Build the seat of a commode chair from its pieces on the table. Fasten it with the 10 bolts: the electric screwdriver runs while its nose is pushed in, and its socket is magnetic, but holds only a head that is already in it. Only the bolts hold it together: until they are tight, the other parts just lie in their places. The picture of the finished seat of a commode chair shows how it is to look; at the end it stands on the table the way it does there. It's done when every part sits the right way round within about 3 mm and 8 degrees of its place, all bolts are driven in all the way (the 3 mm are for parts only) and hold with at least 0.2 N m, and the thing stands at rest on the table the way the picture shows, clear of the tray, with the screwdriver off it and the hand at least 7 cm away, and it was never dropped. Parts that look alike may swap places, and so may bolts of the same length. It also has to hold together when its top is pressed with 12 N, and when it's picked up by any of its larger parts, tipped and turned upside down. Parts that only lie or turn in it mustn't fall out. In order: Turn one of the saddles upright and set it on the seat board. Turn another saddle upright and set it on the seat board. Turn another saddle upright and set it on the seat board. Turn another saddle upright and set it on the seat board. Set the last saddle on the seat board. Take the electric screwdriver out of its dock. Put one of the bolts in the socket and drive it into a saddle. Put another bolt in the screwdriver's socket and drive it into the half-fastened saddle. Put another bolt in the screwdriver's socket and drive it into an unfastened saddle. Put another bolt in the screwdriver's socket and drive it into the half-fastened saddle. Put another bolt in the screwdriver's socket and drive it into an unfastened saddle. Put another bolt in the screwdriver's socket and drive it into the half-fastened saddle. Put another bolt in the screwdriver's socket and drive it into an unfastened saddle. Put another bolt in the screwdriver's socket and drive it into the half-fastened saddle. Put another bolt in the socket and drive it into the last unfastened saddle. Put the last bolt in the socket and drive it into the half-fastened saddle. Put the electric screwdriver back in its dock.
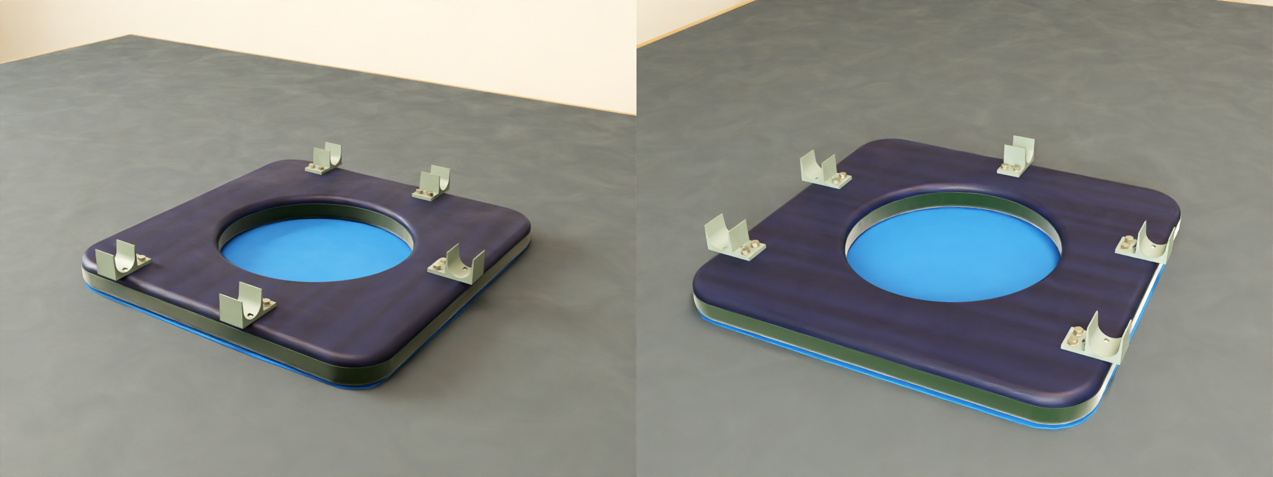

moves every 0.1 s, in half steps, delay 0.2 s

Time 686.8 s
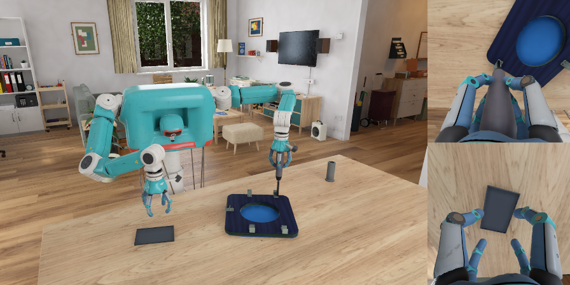C518 R444645493500600500462500408069t500458623i542500623m500541623r459500623e380613519 L571629552500600502470502405022t500517622i518500622m500482622r483500622e588558619

Lt501469476i457498459m503543459r541498462
Lt501469476i457498460m503543459r541498462
Lt501469476i457498460m503543459r541498462
L500506503t501469476i457498460m503543459r541498462
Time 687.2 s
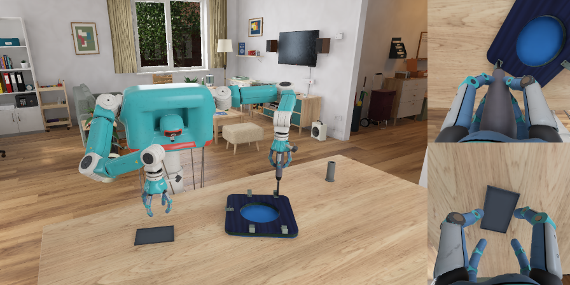C518 R444645493500600500462500408069t500458623i542500623m500541623r459500623e380613519 L571629552500600502470502405022t500517622i518500622m500482622r483500622e588558619

Lt501469476i457498459m503543459r541498462
Lt501469476i457498459m503543459r541498462
Lt501469476i457498459m503543459r541498462
Lt501469476i457498460m503543459r541498462
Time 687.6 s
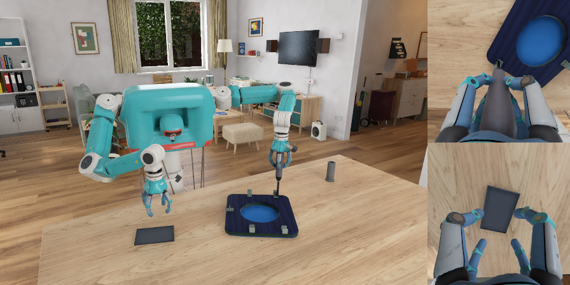C518 R444645493500600500462500408069t500458623i542500623m500541623r459500623e380613519 L571629552500600502470502405022t500517622i518500622m500482622r483500622e588558619

L500506503t501469476i457498460m503543459r541498462
Lt501469476i457498460m503543459r541498462
Lt501469476i457498459m503543459r541498462
Lt501469476i457498459m503543459r541498462
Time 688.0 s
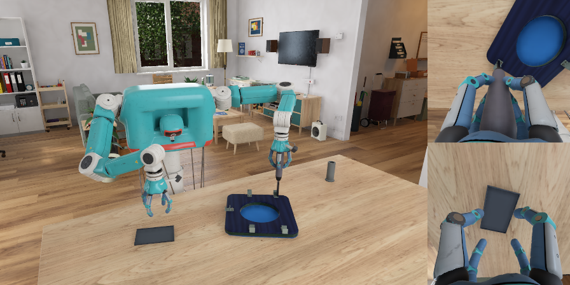C518 R444645493500600500462500408069t500458623i542500623m500541623r459500623e380613519 L571629552500600502470502405022t500517622i518500622m500482622r483500622e588558619

Lt501469476i457498460m503543459r541498462
Lt501469476i458498460m503543459r541498462
Lt501469476i457498460m503543459r541498462
L500506503t501469476i457498460m503543459r541498462
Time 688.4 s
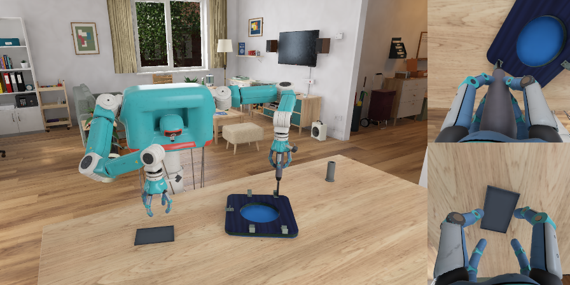C518 R444645493500600500462500408069t500458623i542500623m500541623r459500623e380613519 L571629552500600502470502405022t500517622i518500622m500482622r483500622e588558620

Lt501469476i457498460m503543459r541498462
Lt501469476i457498459m503543459r541498462
Lt501469476i457498459m503543459r541498462
Lt501469476i457498460m503543459r541498462
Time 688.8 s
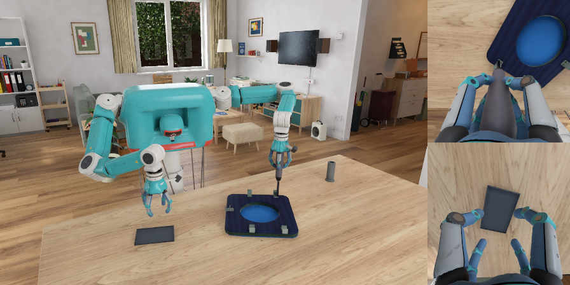C518 R444645493500600500462500408069t500458623i542500623m500541623r459500623e380613519 L571629552500600502470502405022t500517622i518500622m500482622r483500622e588558620

Lt501469476i457498460m503543459r541498462
Lt501469476i457498460m503543459r541498462
Lt501469476i457498459m503543459r541498462
Lt501469476i457498459m503543459r541498462
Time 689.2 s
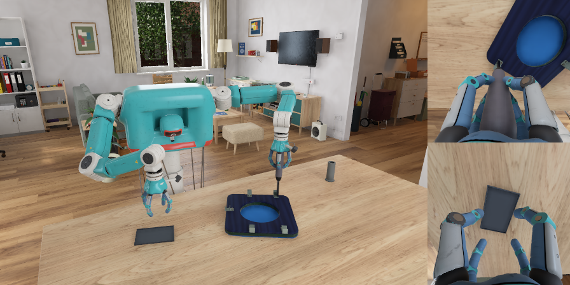C518 R444645493500600500462500408069t500458623i542500623m500541623r459500623e380613519 L571629552500600502470502405022t500517622i518500622m500482622r483500622e588558620

Lt501469476i457498460m503543459r541498462
Lt501469476i457498460m503543459r541498462
Lt501469476i457498460m503543459r541498462
Lt501469476i457498459m503543459r541498462
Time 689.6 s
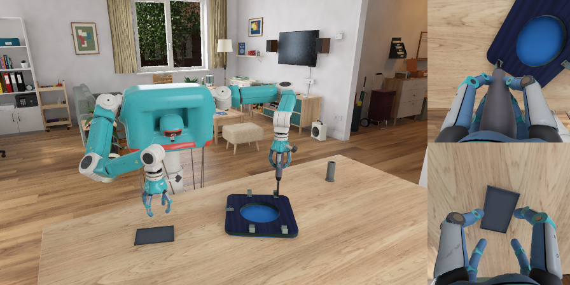C518 R444645493500600500462500408069t500458623i542500623m500541623r459500623e380613519 L571629552500600502470502405022t500517622i518500622m500482622r483500622e588558620

Lt501469476i457498459m503543459r541498462
Lt501469476i457498460m503543459r541498462
Lt501469476i457498460m503543459r541498462
Lt501469476i457498460m503543459r541498462
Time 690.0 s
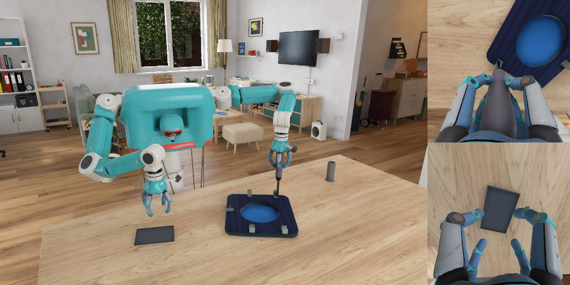C518 R444645493500600500462500408069t500458623i542500623m500541623r459500623e380613519 L571629552500600502470502405022t500517622i518500622m500482622r483500622e588558620

Lt501469476i457498459m503543459r541498462
Lt501469476i457498459m503543459r541498462
Lt501469476i457498460m503543459r541498462
Lt501469476i457498460m503543459r541498462
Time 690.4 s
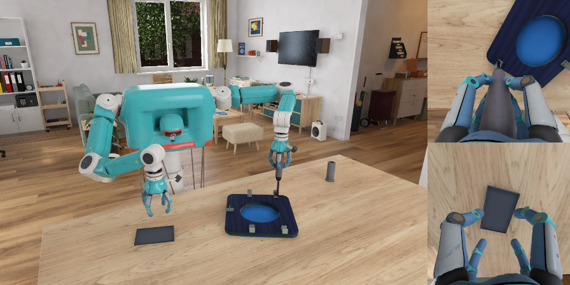C518 R444645493500600500462500408069t500458623i542500623m500541623r459500623e380613519 L571629552500600502470502405022t500517622i518500622m500482622r483500622e588558620

Lt501469476i457498460m503543459r541498462
Lt501469476i457498459m503543459r541498462
Lt501469476i457498459m503543459r541498462
Lt501469476i457498460m503543459r541498462
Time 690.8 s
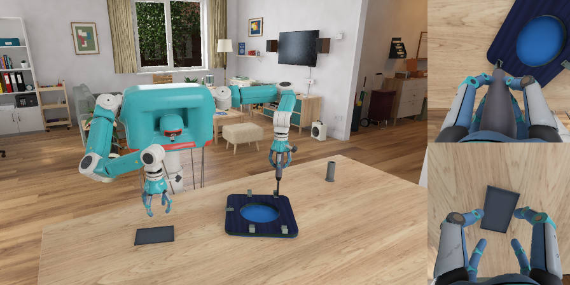C518 R444645493500600500462500408069t500458623i542500623m500541623r459500623e380613519 L571629552500600502470502405022t500517622i518500622m500482622r483500622e588558620

Lt501469476i457498460m503543459r541498462
Lt501469476i457498460m503543459r541498462
Lt501469476i457498459m503543459r541498462
Lt501469476i457498459m503543459r541498462
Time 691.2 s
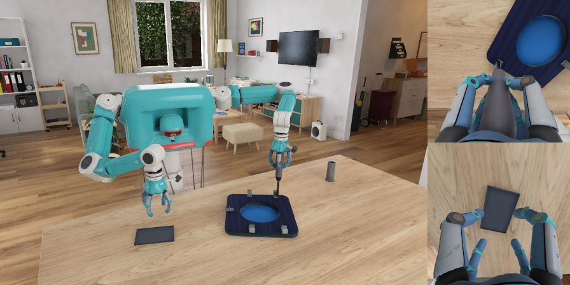C518 R444645493500600500462500408069t500458623i542500623m500541623r459500623e380613519 L571629552500600502470502405022t500517622i518500622m500482622r483500622e588558620

Lt501469476i457498460m503543459r541498462
Lt501469476i457498460m503543459r541498462
L501488502t501469476i457498460m503543459r541498462
L501462502t501469476i457498459m503543459r541498462
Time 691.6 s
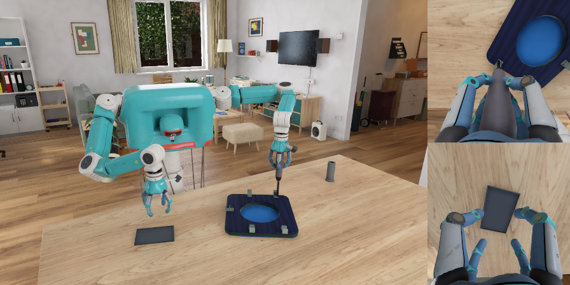C518 R444645493500600500462500408069t500458623i542500623m500541623r459500623e380613519 L571629552500600502470502405022t500517622i518500622m500482622r483500622e588558620

L510438510500498500500t501469476i457498459m503543459r541498462
L523416521500496500500t501469476i457498459m503543459r541498462
L543426535500492500500t501469476i457498459m503543459r541498462
L566448548500486500500t501469476i457498459m503543459r541498462
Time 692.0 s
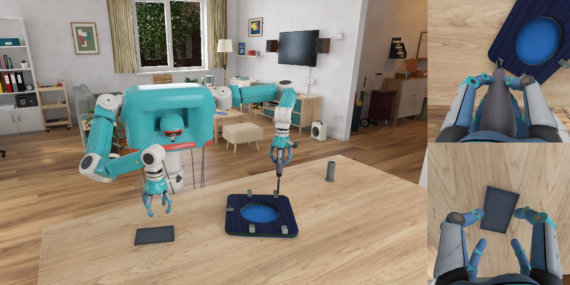C518 R444645492499600500462500408069t500458623i542500623m500541623r459500623e380613519 L572622552500600502471502404022t500517622i518500622m500482622r483500622e588555621

L577466557500484500500t501469476i457498459m503543459r541498462
L577474560500486500500t501469476i457498459m503543459r541498462
L578478562500486500500t501469476i457498459m503543459r541498462
L578480559500484500500t501469476i457498460m503543459r541498462
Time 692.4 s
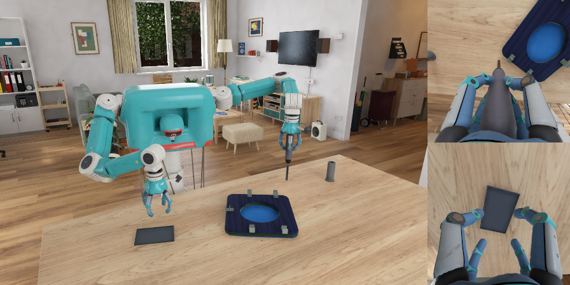C518 R444645492499600500462500408069t500458623i542500623m500541623r459500623e380613519 L585611562499600502479502402022t500517622i518500622m500482622r483500622e586546633

L580482558500484500500t501469476i457498459m503543459r541498462
L580482558499486498500t501469476i457498459m503543459r541498462
L578482559500486497500t501469476i457498459m503543459r541498462
L578484559502484499500t501469476i457498459m503543459r541498462
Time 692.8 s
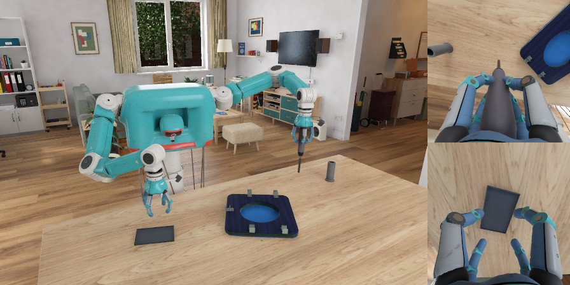C518 R444645492499600500462500408069t500458623i542500623m500541623r459500623e380613519 L605607576499600501492501400022t500517622i518500622m500482622r483500622e581538644

L580484558500484500500t501469476i457498459m503543459r541498462
L580484561500484500500t501469476i457498459m503543459r541498462
L578482559502486499500t501469476i457498459m503543459r541498462
L576482559502486499500t501469476i457498459m503543459r541498462
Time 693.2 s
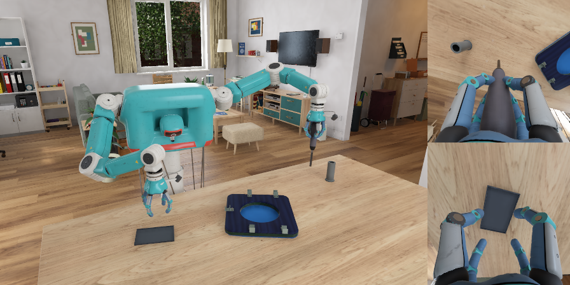C518 R444645492499600500462500408069t500458623i542500623m500541623r459500623e380613519 L621605587499600501503502400022t500517622i518500622m500482622r483500622e580537645

L573482555499486498500t501469476i457498459m503543459r541498462
L572482554499486498500t501469476i457498459m503543459r541498462
L563484548500488500500t501469476i457498459m503543459r541498462
L550486540502490499500t501469476i457498459m503543459r541498462
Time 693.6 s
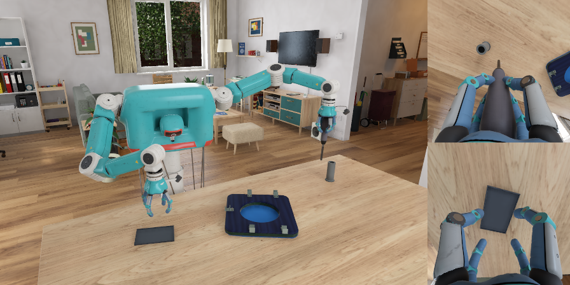C518 R444645492499600500462500408069t500458623i542500623m500541623r459500623e380613519 L638602600499600501514501401022t500517622i518500622m500482622r483500622e581539644

L531488525502492499500t501469476i457498459m503543459r541498462
Lt501469476i457498459m503543459r541498462
Lt501469476i457498459m503543459r541498462
L498494501t501469476i457498459m503543459r541498462
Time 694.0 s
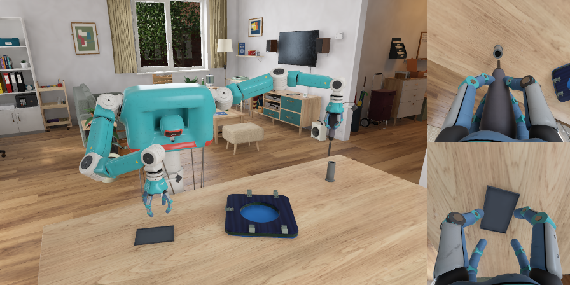C518 R444645493499600500462500408069t500458623i542500623m500541623r459500623e380613519 L649601608498600501521502402022t500517622i518500622m500482622r483500622e584544639

Lt501469476i457498459m503543459r541498462
Lt501469476i457498459m503543459r541498462
Lt501469476i457498459m503543459r541498462
Lt501469476i457498459m503543459r541498462
Lt501469476i457498459m503543459r541498462
Lt501469476i457498459m503543459r541498462
Lt501469476i457498459m503543459r541498462
Lt501469476i457498459m503543459r541498462
Lt501469476i457498459m503543459r541498462
Lt501469476i457498459m503543459r541498462
Lt501469476i457498459m503543459r541498462
Lt501469476i457498459m503543459r541498462
Lt501469476i457498459m503543459r541498462
Lt501469476i457498459m503543459r541498462
Lt501469476i457498459m503543459r541498462
L502498499t501469476i457498459m503543459r541498462
L508510497t501469476i457498459m503543459r541498462
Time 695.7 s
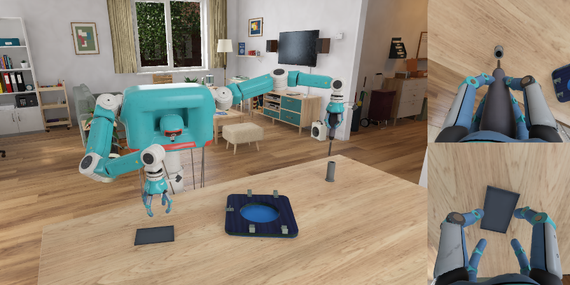C518 R444645493499600500462500408069t500458623i542500623m500541623r459500623e380613519 L649600608499600502522502402022t500517622i518500622m500482622r483500622e584544639

L512526493t501469476i457498459m503543459r541498462
L514540492t501469476i457498459m503543459r541498462
L511548494t501469476i457498459m503542459r541498462
L506552498t501469476i457498459m503542459r541498462
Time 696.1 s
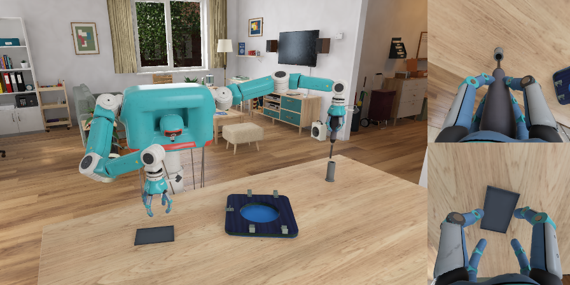C518 R444645492499600500462500408069t500458623i542500623m500541623r459500623e380613519 L652607607499600502522502402022t500517622i518500622m500482622r483500622e586549636

L503552500t501469476i457498459m503543459r541498462e504516489
L501552502t501469476i457498459m503543459r541498462
L500552500t501469476i457498459m503543459r541498462
L498550501t501469476i457498459m503542459r541498462
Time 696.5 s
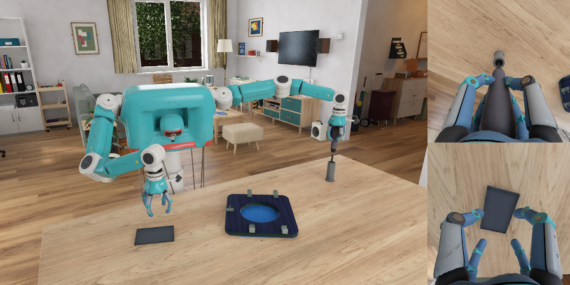C518 R444645493499600500462500408069t500458623i542500623m500541623r459500623e380613519 L653618606499600502522502402022t500517622i518500622m500482622r483500622e587552634

L498542501t501469476i457498459m503542459r541498462
L498532501t501469476i457498459m503542459r541498462
L498524501t501469476i457498459m503542459r541498462
L500514503t501469476i457498459m503542459r541498462
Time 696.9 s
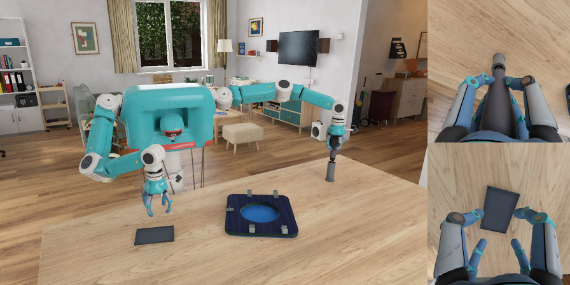C518 R444645493499600500462500408069t500458623i542500623m500541623r459500623e380613519 L653630606499600502522502402022t500517622i518500622m500482622r483500622e588557632

L500508503t501469476i457498459m503542459r541498462
Lt501469476i457498459m503542459r541498462
Lt501469476i457498459m503543459r541498461
Lt501469476i457498459m503543459r541498461
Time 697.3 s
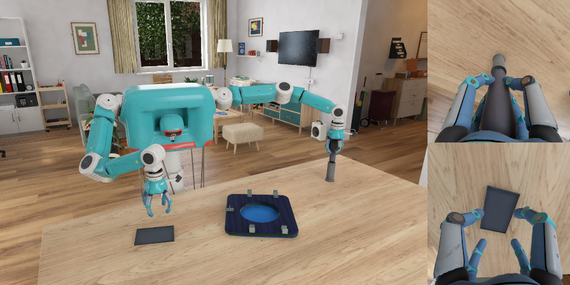C518 R444645493499600500462500408069t500458623i542500623m500541623r459500623e380613519 L653634606499600502522502402022t500517622i518500622m500482622r483500622e588560631

Lt501469476i457498459m503543459r541498462
Lt501469476i457498459m503543459r541498462
L500498500t501472479i460498464m501540464r539498466
Lt500486493i478499488m502522488r521499489
Lt500501500i500500501m500500501r500500501
Lt500502500i501500500m500499500r499500500
Lt500502499i502500499m500498499r498500499
Lt500503499i503500499m500497499r497500499
Lt500510500i510500499m500490499r490500499
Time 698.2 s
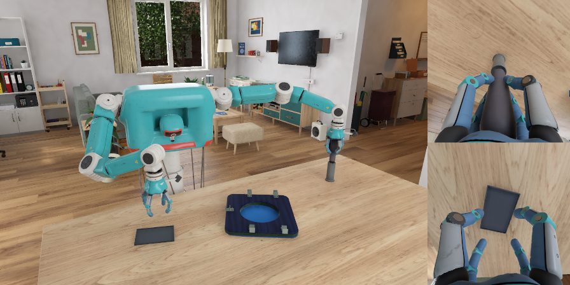C518 R444645493500600500462500408069t500458623i542500623m500541623r459500623e380613519 L653633606499600502522502402027t500520623i520500624m500480624r481500624e588560631

L498500501t500519501i519500500m500480500r479500500
Lt500524501i524500500m500475500r475500500
Lt500522500i523500500m500476500r476500500
Lt500514500i516500500m500485500r485500500
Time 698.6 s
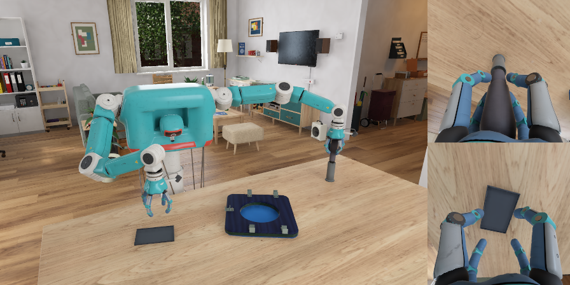C518 R444645493500600500462500408069t500458623i542500623m500541623r459500623e380613519 L653633606499600501522502402045t500530623i528500623m500472623r472500623e588560631

hold
hold
hold
hold
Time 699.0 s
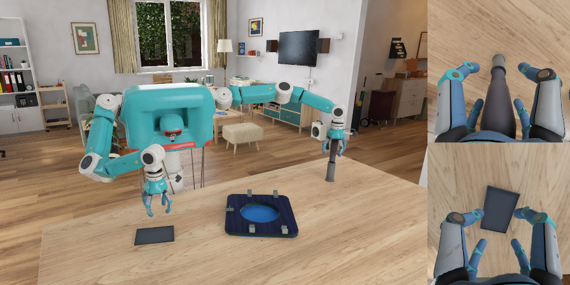C518 R444645493500600500462500408069t500458623i542500623m500541623r459500623e380613519 L653633606499600501522502402088t500551623i550500623m500450623r450500623e588560631

L500484503
L500464503
L498440501
L498424501
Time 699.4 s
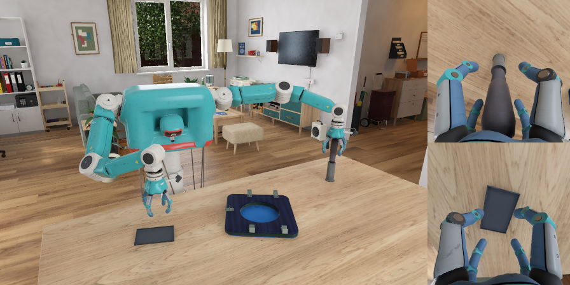C518 R444645492499600500462500408069t500458623i542500623m500541623r459500623e380613519 L653631606499600502522502402089t500551623i552500623m500449623r449500623e588559631

L498420501
L500422500
L500434500
L498448501
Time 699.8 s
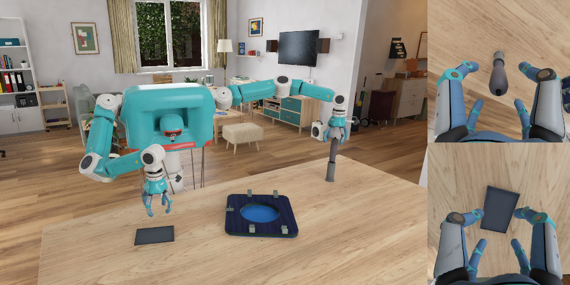C518 R444645493499600500462500408069t500458623i542500623m500541623r459500623e380613519 L653614606499600502522502402089t500551623i552500623m500449623r449500623e587551634

L500466503
hold
hold
L500498500
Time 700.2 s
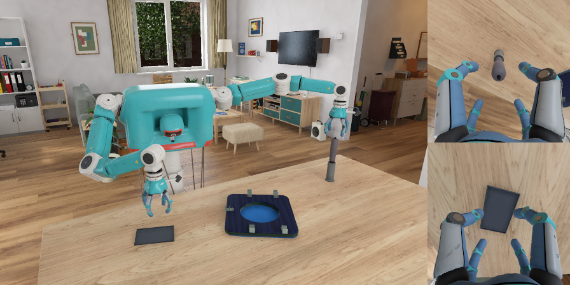C518 R444645493499600500462500408069t500458623i542500623m500541623r459500623e380613519 L653606606499600502522502402089t500551623i552500623m500449623r449500623e586549634

hold
hold
hold
hold
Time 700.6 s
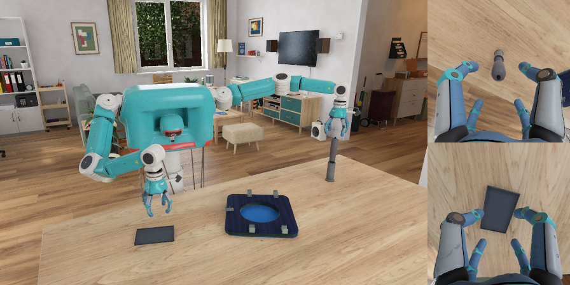C518 R444645492499600500462500408069t500458623i542500623m500541623r459500623e380613519 L653607606499600502522502402089t500551623i552500623m500449623r449500623e586549634

hold
hold
hold
hold
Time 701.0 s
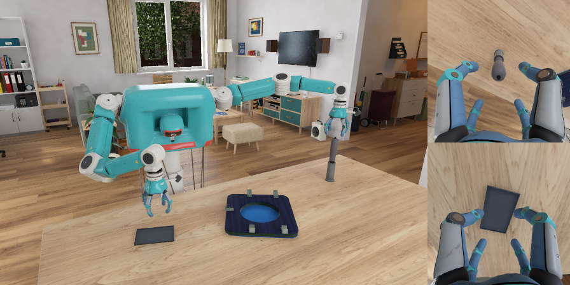C518 R444645493499600500462500408069t500458623i542500623m500541623r459500623e380613519 L653607606499600502522502402089t500551623i552500623m500449623r449500623e586549634

done
